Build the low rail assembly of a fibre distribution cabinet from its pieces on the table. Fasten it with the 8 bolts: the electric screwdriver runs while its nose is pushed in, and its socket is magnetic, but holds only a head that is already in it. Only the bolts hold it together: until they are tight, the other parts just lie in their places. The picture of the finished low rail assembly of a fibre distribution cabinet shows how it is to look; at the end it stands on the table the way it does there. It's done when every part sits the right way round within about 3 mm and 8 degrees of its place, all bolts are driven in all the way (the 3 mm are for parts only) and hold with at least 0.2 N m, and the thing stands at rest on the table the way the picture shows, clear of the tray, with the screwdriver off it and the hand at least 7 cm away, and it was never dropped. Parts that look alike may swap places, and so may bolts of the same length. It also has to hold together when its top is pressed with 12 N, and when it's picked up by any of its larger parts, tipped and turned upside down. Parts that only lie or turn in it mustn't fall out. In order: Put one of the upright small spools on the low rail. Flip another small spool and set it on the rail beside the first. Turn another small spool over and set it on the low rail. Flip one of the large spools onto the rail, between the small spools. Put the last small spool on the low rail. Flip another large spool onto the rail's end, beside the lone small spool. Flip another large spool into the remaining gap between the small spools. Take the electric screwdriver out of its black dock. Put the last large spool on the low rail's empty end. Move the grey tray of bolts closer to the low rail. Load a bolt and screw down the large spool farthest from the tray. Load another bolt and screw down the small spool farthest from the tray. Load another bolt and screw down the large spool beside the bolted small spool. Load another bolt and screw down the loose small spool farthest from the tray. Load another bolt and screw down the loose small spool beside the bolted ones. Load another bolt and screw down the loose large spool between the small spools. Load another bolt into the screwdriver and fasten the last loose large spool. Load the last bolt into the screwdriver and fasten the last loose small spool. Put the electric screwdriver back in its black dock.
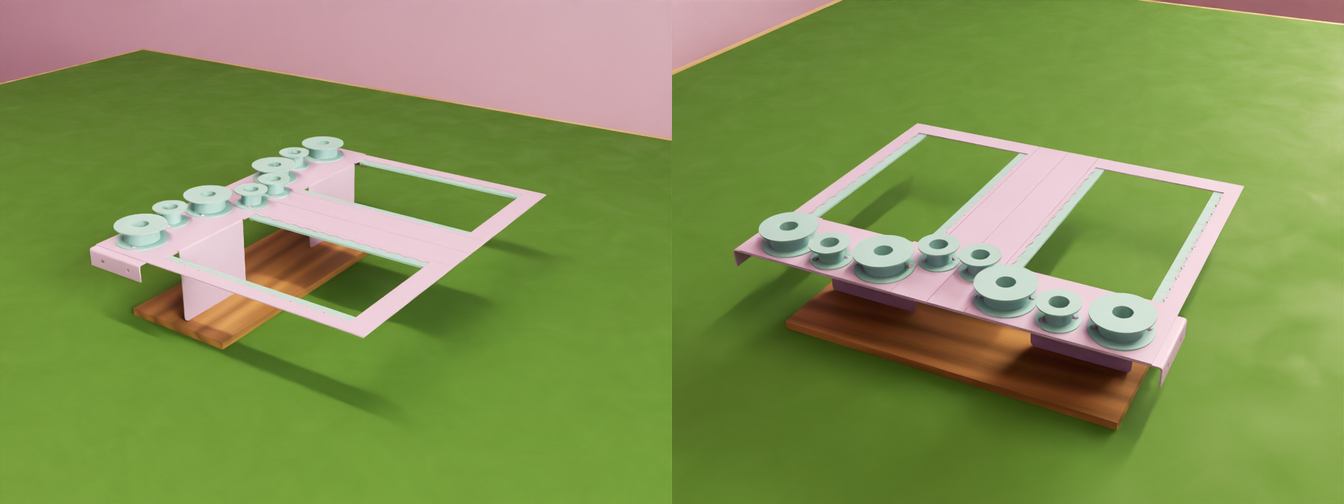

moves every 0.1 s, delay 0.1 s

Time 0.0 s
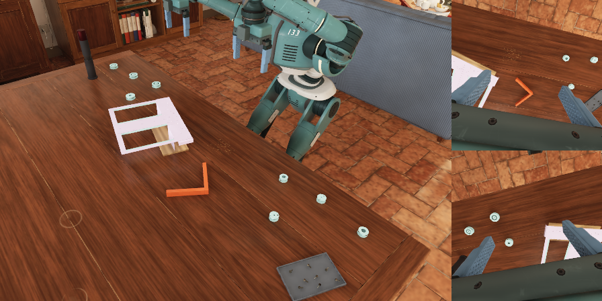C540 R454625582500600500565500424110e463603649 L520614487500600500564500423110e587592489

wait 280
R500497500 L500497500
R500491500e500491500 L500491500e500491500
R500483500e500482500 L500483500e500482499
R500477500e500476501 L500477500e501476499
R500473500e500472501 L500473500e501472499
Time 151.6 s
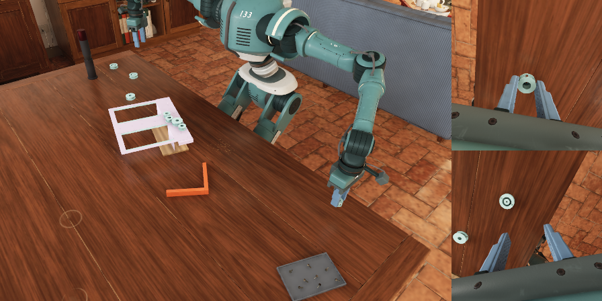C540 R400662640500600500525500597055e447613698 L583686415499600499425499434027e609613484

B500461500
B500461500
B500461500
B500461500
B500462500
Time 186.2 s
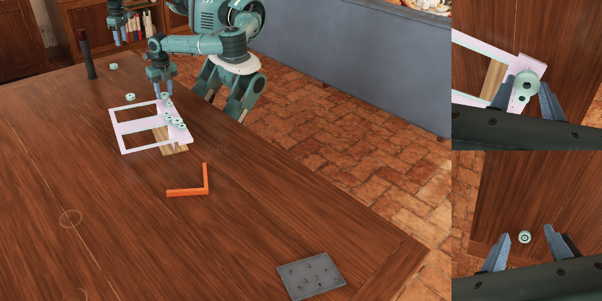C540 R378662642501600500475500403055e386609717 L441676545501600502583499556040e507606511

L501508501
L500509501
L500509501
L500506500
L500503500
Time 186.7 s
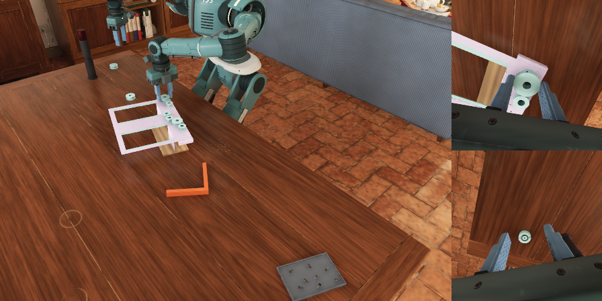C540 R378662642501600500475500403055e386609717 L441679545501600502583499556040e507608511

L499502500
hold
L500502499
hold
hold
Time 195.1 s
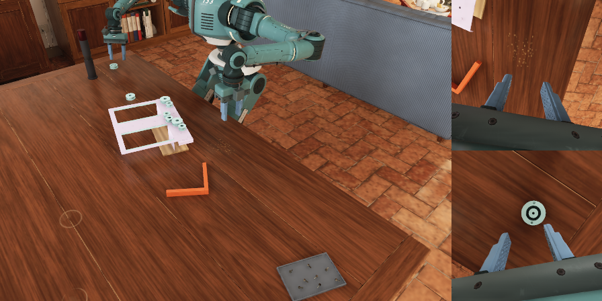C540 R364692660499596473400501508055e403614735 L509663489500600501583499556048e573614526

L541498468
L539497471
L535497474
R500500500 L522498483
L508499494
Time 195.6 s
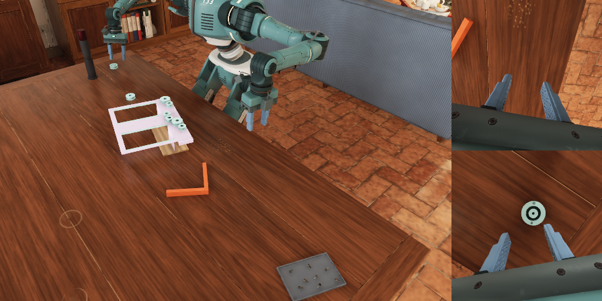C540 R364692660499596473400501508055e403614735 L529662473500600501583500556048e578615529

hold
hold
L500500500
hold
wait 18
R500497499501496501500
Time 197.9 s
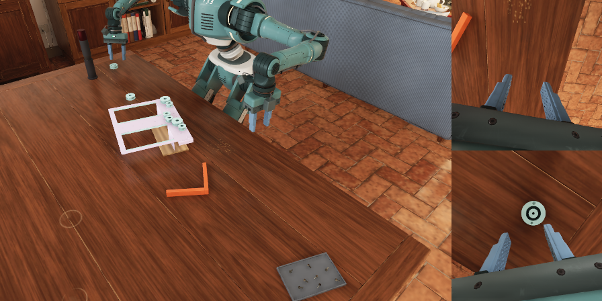C540 R364692660499596473400501508055e403614735 L529661473500600501583500556048e578615530

R500492498502489503500
R501485496504478506500
R501479495506464508500
R501482493508454509500
R500496493509451508500
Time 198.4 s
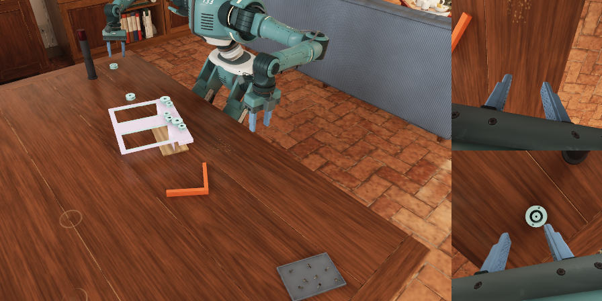C540 R364685659499598480406492468055e401614733 L529661473500600501583500556048e578615530

R500509493509449506500
R500515494509449505500
R500516493508451504500
R501515494507456502500
R501513495505465501500
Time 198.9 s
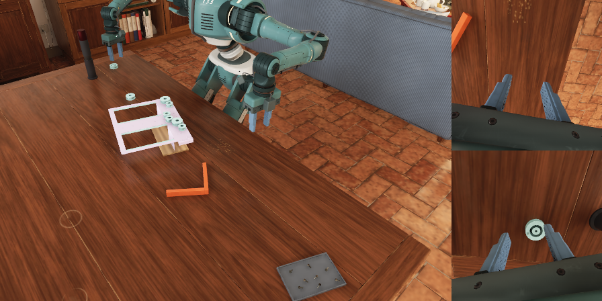C540 R364690655500600495469495405055e392616724 L529661473500600501583500556048e578615530

R501508496503476501500
R500504498502487500500
R500502499501495500500
hold
R500500500500500500500
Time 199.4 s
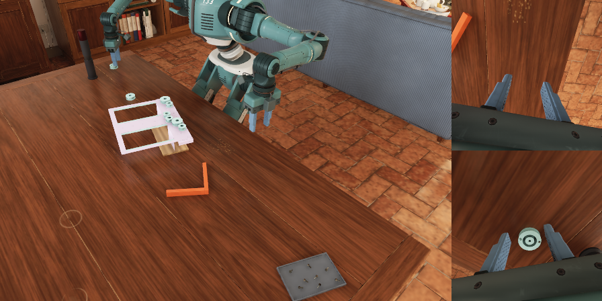C540 R364693654501600500500500400055e389617721 L529661473500600501583500556048e578615530

hold
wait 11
R499500500
R497501500
R494502500
R489504500e496497495
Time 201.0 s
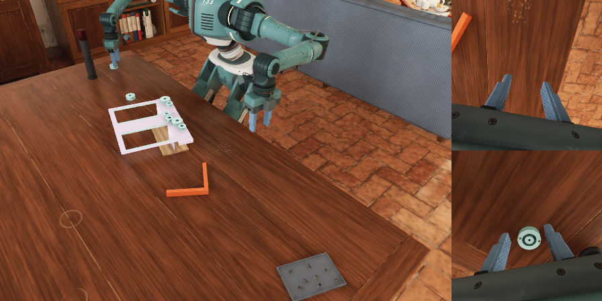C540 R363693654501600500500500400055e389617721 L529661473500600501583500556048e578615530

R487506500
R490508499
R495509499
R497507500
R499505500
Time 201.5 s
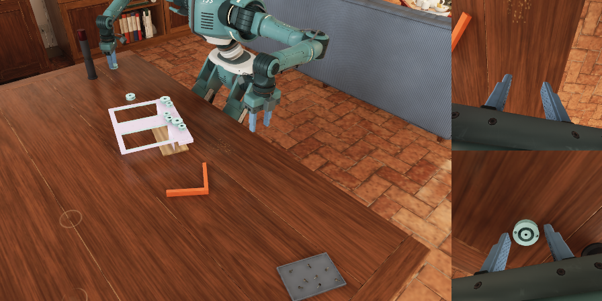C540 R359697653501600500500500400055e387617719 L529662473500600501583499556048e578614530

R500503500
hold
hold
R501500500500500500482
hold
hold
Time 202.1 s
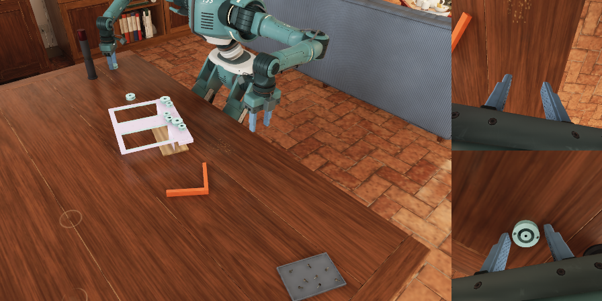C540 R359698653501600500500500400051e387617718 L529661473500600501583500556048e578614530

hold
hold
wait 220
R500499500 L496500504501501502509
R500493501 L483498516506505506500e499504499
R502486499499501499500 L470496528510508510500
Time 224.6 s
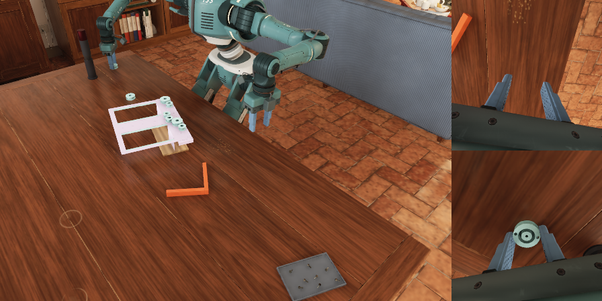C540 R359698653501600500500500400040e387617718 L529661473499600501583500555050e578615530

R508479491496505496500 L462494537512511512500
R516475481492510492500 L460495541513511514500
R527475471488516486500e501494502 L458497542514511515500
R534476464485520482500 L458496542513511516500e497500497
R536476460485522479500e500497500 L458494542512511517500
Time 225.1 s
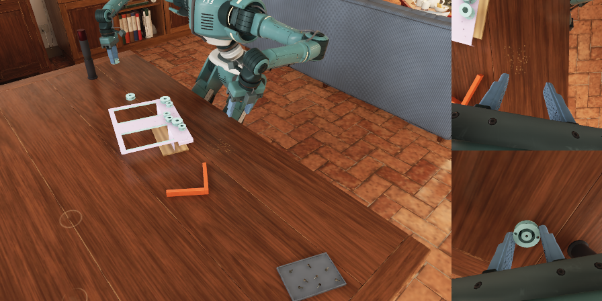C540 R366687646511599488485490402040e388616720 L510659492480595524591509540057e577615529

R537476460486522477500 L459493542512510517500e497502498
R537475460487521475500e498498498 L458492541512510518500
R536476462488519474500 L458493540511510519500
R535474462489518473500 L459492540510509519500
R536475462491517471500 L459493541510508519500
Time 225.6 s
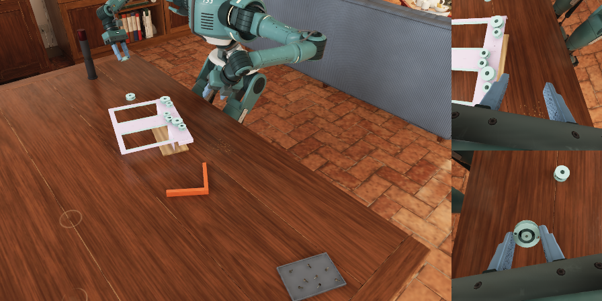C540 R385674625538581456443483419040e388615720 L489655514460578549591531527057e575614527

R535474461492515470500 L458493540510507520500
R534474462492514470500 L457493539509507521500
R534474463493512469500e492505486 L457492540509506521500
R534473463494510468500 L458491541509506521500e480500486
R534472463494509467500e489512479 L458491540508505522500
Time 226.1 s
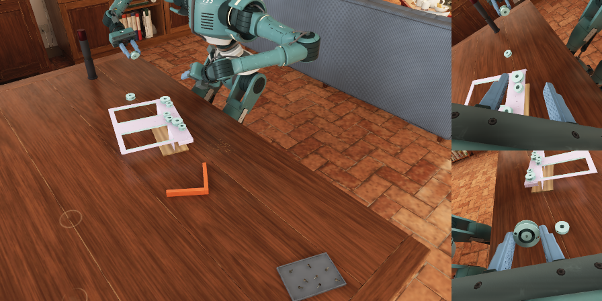C540 R403660605558546433422510439040e385618714 L467651535445550566579557522057e568612522

R533473464495507467500 L459492540508504522500e472505484
R530474465495505470500 L460490540508502522500
R528479469496502475500 L463492538507501521500
R521488477498501484500 L468495532506501517500
R515494483499501493500 L473496526505501515500
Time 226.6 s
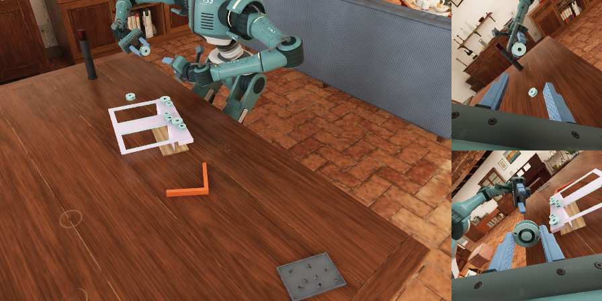C540 R419646587565505424432547444040e379626702 L446647557436517575554579528057e553615514

R512497486499500497500 L475496523504500513500e476528495
R510498488 L477498523502500508500e480531498
R507500490 L480499522501500503500
R504500495 L486498517e486516500
R501501499500501500500 L491499511
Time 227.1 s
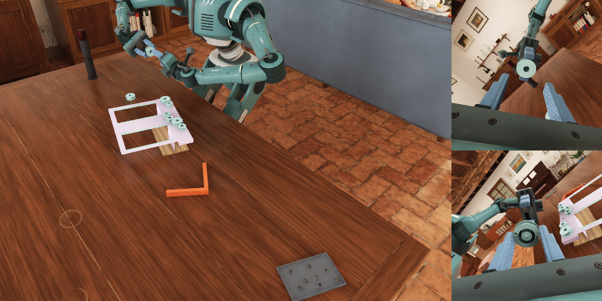C540 R425644579565499424435551444040e377631694 L433645570436501577540586532057e540628511

L496500505
hold
hold
L500500500
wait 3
L499500501
L497500503
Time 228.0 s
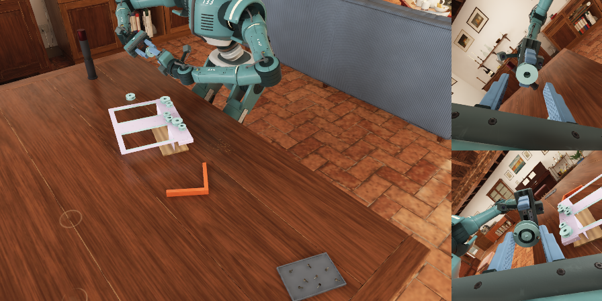C540 R426645579565499424435551444040e377631694 L431645573436501577540586532057e537630511

L495500506
L493500510e493511502
L492500513
L492500512
L492499509500499501500e492509501
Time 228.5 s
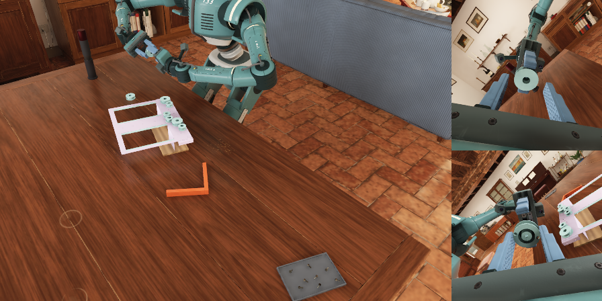C540 R426645579565500424435551444040e377631694 L428645577436501577540586532057e534634512

L494500506
L496500505
hold
hold
L500501500500500500480
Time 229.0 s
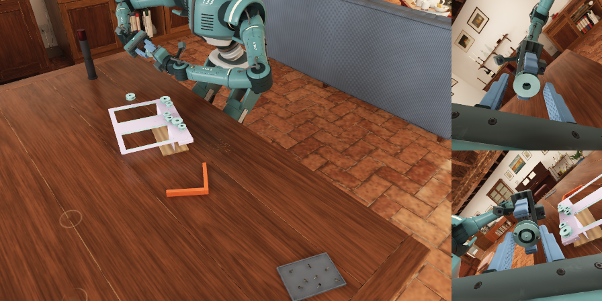C540 R426645579565499424435551444040e377631694 L425645580435500576539586533057e531636512

Le500503502
hold
hold
L500500501
hold
hold
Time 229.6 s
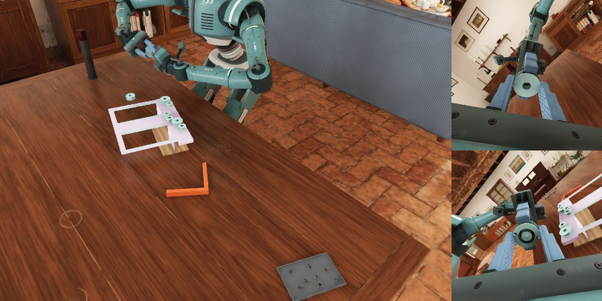C540 R426645579565500424435551444040e377631694 L425645580435500576538586533040e531637512

R500500499
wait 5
R500500499500500500516
hold
hold
hold
hold
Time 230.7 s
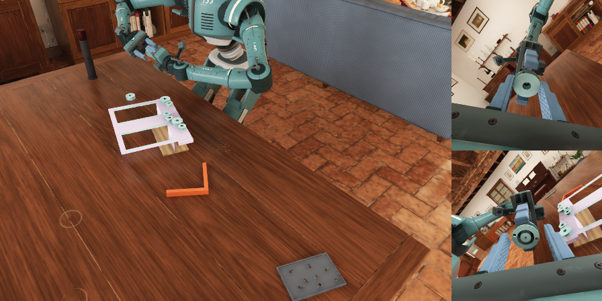C540 R425645579565499424435551444056e377631694 L425645580435500576539586533040e531637512

R498500502
R495500506
R490500512 L501500498e503503501
R484500518 L504500495
R480502524504500503500 L508501490499500498500e512499501
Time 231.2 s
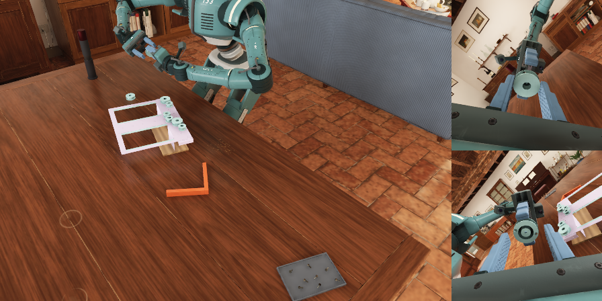C540 R423645582565499424435551444056e378630696 L426645580435500576539586533040e531637513

R478506527510500508500 L511502485498500495500
R479509528515499513500 L512508480495500488500
R479512529519499517500 L512513477491499481500
R477513531521500518500 L511516474489498476500
R476513532521500519500 L511518473488497474500
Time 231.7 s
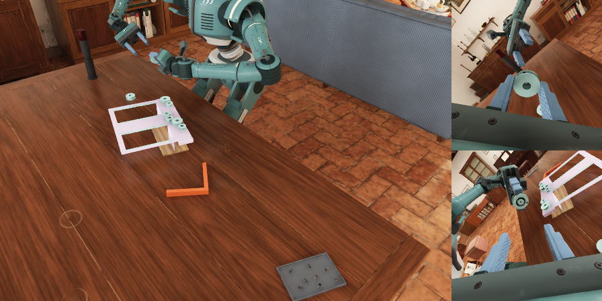C540 R411649597562530428425549456056e382618709 L431649570437521575555579525040e538629511

R475513532522500519500 L511518471487495474500
R474511533522500519500 L511518470487494474500
R474510534522500519500 L512518470487493474500
R474510534522499519500 L511518472486493475500
R473511534522499518500 L511517472486492476500
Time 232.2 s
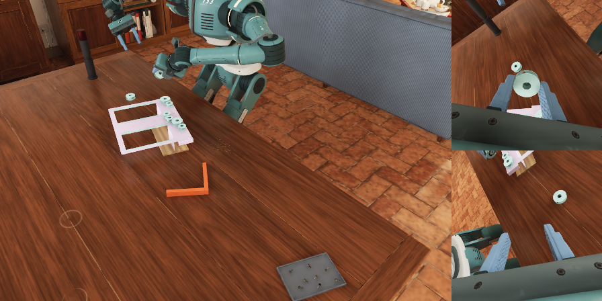C540 R398655615544574448410534473056e386611717 L437658555450564559585551517040e538611510

R473511534522500519500 L511515471485491476500e484475500
R474510534522500519500 L511514470484490477500
R474508534522499519500 L512513471484489478500
R474506533521499518500e497492494 L513514470483488479500
R476505531520500517500 L513513470483489480500
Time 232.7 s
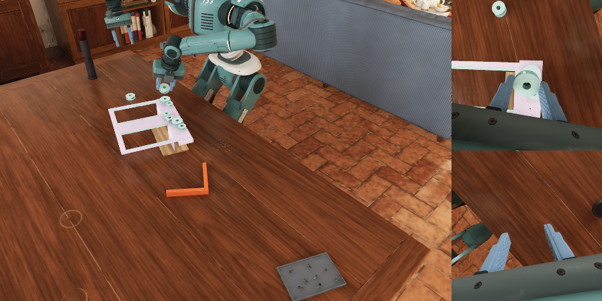C540 R384660633514598483402511482056e387609717 L443666540475592530596518523040e530599510

R484504522515500512500 L512513472483489481500
R493503510 L512515475483490483500
R499501502502499501500 L509515482487493489500e480491504
L505514492494496495500
L502510498
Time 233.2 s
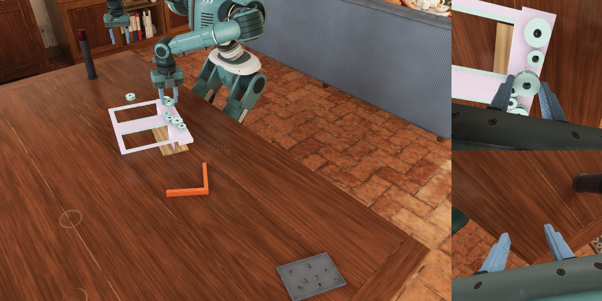C540 R378662641500600500401500483056e386607716 L449674527500600501593500537040e518592511

hold
hold
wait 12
L500501500
L500504500
L500507501
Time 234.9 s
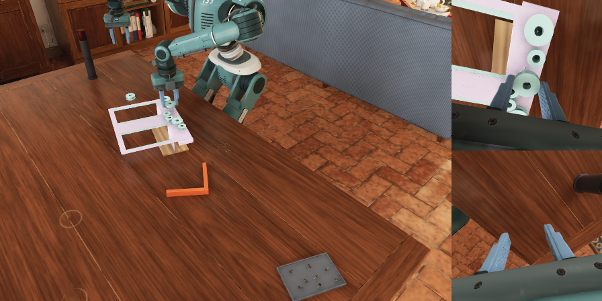C540 R378662641500600500401500483056e386607716 L449675527500600501593500538040e517593511

L500509501
L500509500e498508499
Re500498500 L500507500
L500505500e501509498
L500502500500501500500
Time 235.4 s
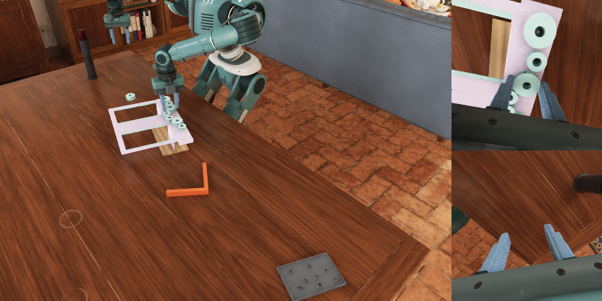C540 R378662641500600500401500483056e386607716 L449680527500600501593499538040e516595511

L501503500
hold
hold
hold
hold
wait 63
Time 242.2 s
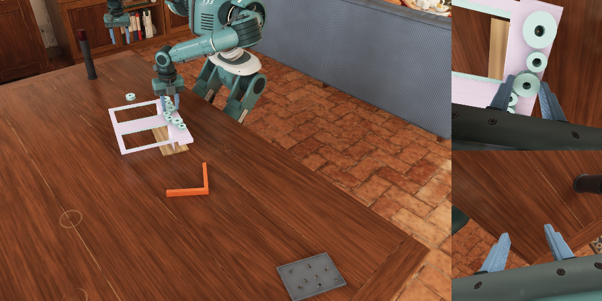C540 R378662641500600500401500483056e386607716 L449680527500600501593499537040e517597511

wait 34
R500500500500500500508 L500501500500500500508
R499497500
R498493501
R496484500 L500495500
R494474498e499490496 L499489500
R492465496 L506485495
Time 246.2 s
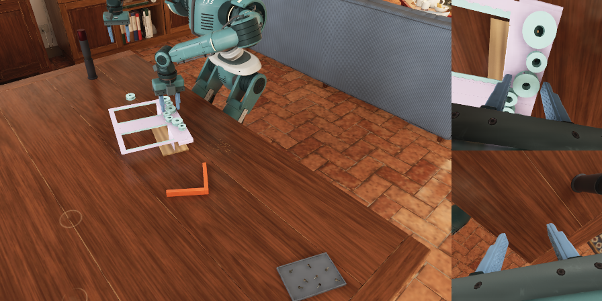C540 R377658641500600500401500483064e386607716 L449680527500600501593499537048e517597511

R489458495 L518484487
R486457494 L531485480
R482461493 L540491475
R476470490 L544494472
R469479486500499500500 L545493471
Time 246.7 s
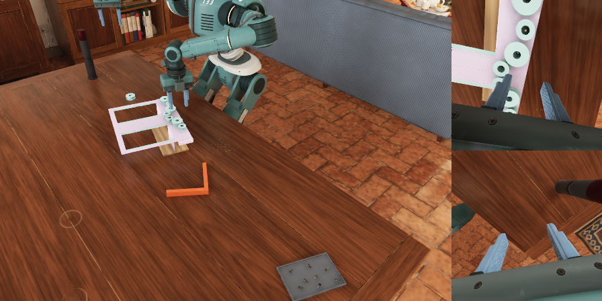C540 R371638638500600499401500483064e384600711 L461673520500600501593500537048e533597511

R462488483e492487476 L545493471
R457496482 L546494470
R455499481 L545494470
R454500482 L545493469
R464502486 L544492470
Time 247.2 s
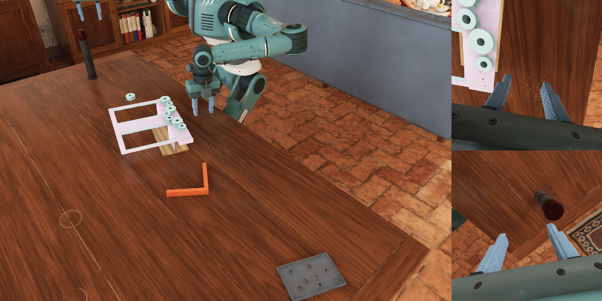C540 R351631630501600500402501482064e379594697 L485669504499600501593500537048e558606517

R479508492500499501500 L545493471
R491509496 L544493471
L544493471
L544492470
L543492469
